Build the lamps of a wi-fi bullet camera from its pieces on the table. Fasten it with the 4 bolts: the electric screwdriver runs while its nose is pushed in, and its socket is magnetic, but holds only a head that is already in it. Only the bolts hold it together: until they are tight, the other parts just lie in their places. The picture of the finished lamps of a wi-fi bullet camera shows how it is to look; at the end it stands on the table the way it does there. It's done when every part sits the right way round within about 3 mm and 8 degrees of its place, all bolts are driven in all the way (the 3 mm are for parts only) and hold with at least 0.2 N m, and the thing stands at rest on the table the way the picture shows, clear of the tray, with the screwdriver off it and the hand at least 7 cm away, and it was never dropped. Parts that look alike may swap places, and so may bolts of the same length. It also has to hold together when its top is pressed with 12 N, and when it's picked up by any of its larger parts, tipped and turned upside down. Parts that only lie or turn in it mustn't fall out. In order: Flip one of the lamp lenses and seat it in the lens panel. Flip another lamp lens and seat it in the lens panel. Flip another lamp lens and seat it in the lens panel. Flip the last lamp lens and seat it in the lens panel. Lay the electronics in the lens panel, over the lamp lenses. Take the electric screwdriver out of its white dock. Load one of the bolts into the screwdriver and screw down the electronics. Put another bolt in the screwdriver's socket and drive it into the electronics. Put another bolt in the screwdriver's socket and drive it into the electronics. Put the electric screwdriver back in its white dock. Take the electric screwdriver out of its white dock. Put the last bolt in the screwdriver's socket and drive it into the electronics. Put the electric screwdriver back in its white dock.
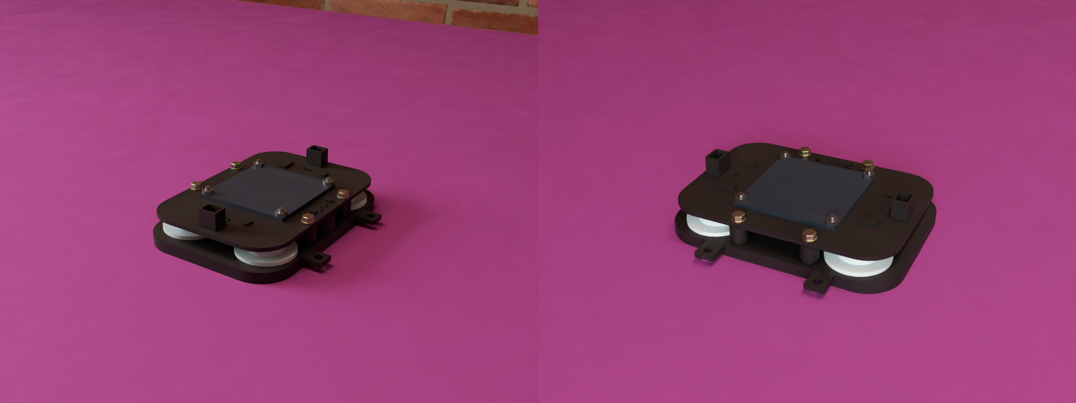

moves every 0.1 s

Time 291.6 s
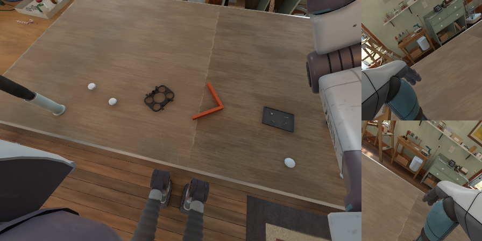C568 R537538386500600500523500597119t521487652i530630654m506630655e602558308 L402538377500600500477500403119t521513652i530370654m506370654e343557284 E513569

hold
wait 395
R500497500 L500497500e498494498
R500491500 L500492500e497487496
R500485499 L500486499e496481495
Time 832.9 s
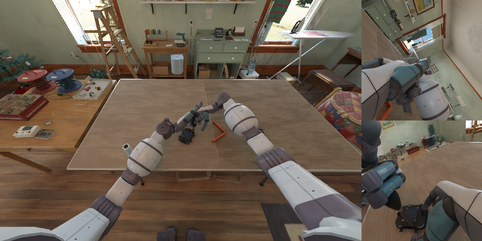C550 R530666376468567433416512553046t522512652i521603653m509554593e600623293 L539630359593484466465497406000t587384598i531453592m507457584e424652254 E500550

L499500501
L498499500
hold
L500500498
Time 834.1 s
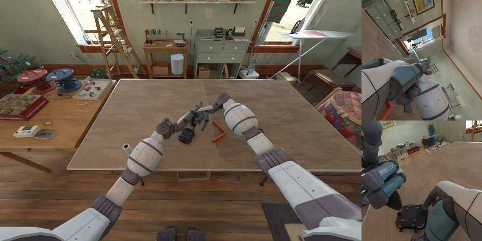C550 R530666376468567433416512553046t522512652i521603653m509554593e600623293 L539630359593484466465497406000t587384598i531453592m507457584e424652254 E500550

L500500499
hold
hold
hold
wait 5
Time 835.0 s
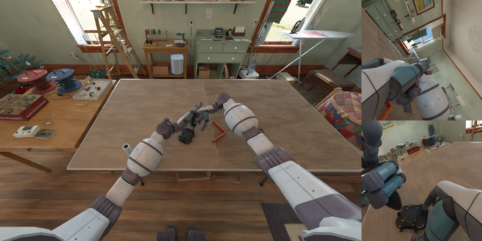C550 R530666376468567433416512553046t522512652i521603653m509554593e600623293 L539630359593485466465497406000t587384598i531453592m507457584e424652254 E500550

Le540512481
hold
hold
hold
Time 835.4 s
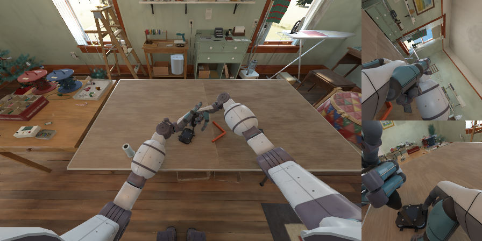C550 R530666377468567433416512553046t522512652i521603653m509554593e599623294 L539630359593485466465497406000t587384598i531453592m507457584e434655249 E500550

hold
hold
hold
hold
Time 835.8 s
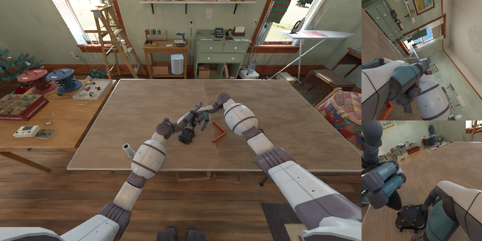C550 R530666376468567433416512553046t522512652i521603653m509554593e600623294 L539630359593485466465497406000t587384598i531453592m507457584e434655249 E500550

hold
L499500499
hold
hold
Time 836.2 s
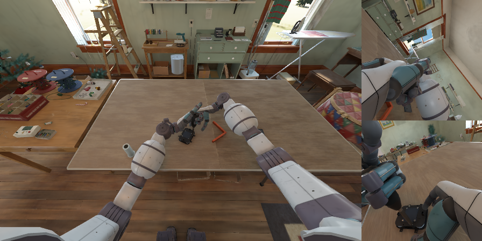C550 R530666376468567433416512553046t522512652i521603653m509554593e600623294 L539630359593485466465497406000t587384598i531453592m507457584e434655249 E500550

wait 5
L500500500
L500500501
L499500500
hold
hold
